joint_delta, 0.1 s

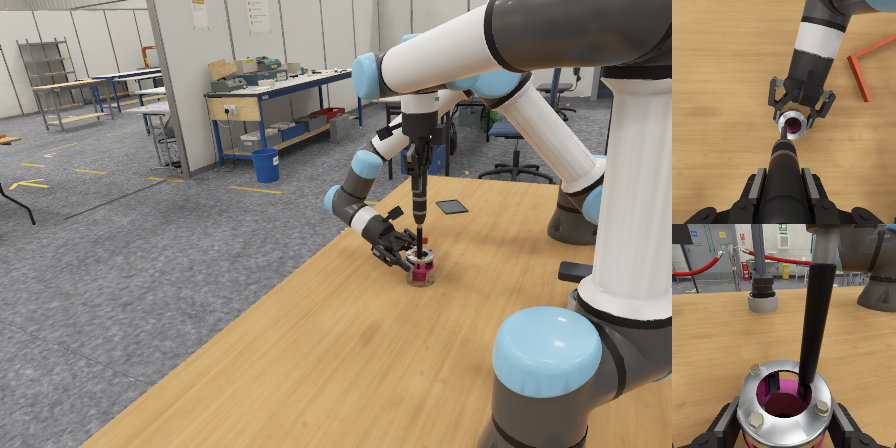R joints 20 41 88 67 59 15, 392 -22 52, -89 21 -41, 23 97 1, 68. L joints 38 2 100 103 90 39, 371 3 272, 2 -2 -100, 0 -100 2, 31. Camera 34 938 586, 48 -79 -38, -87 -49 -8

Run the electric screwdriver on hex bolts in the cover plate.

R500500500499500500490 L499505496488497498470
